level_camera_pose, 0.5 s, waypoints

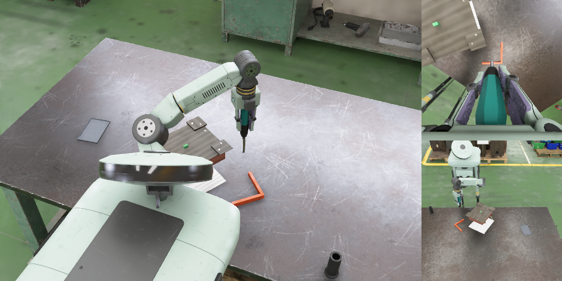R 101 1099 1237, 0 100 0, 95 0 31, 27. Base. Camera 1448, -1 69 73, 100 1 0
R525775559500600500595500531027 B500500500

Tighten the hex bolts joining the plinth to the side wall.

R496776556500600500559500581000
